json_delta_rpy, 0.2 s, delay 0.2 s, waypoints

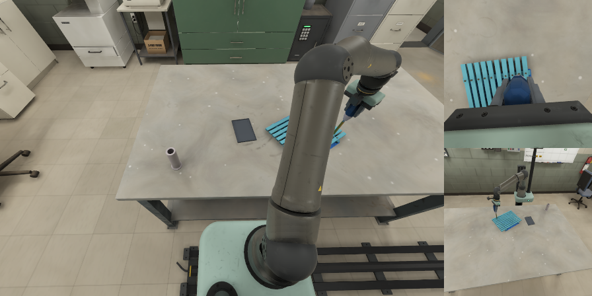R 533 -402 175, 13 -23 -96, -87 -49 0, 33. Base. Camera 4 149 674, 57 -1 -82, -2 -100 0

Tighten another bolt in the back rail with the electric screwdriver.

{"arm": {"position": {"x": 0.1, "y": 0.4, "z": -5.0}, "rotation": {"roll": 0.4, "pitch": -0.2, "yaw": 0.0}, "grip": 0.21}, "base": {"forward": 0.0, "left": 0.5, "turn_left": 0.0}}
